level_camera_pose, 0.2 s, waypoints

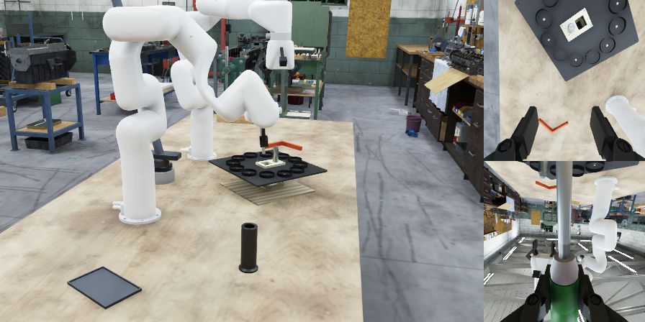R 62 281 1465, 0 15 99, -100 10 -2, 28. L 141 236 1763, 1 100 -1, -100 1 -4, 67. Camera 596, 1 29 96, 100 -2 0
R516570616500515599400510498028 L535559691501600499400501496067

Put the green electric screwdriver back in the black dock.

R515571607492535593403520484000 L539564703501600499400501493067
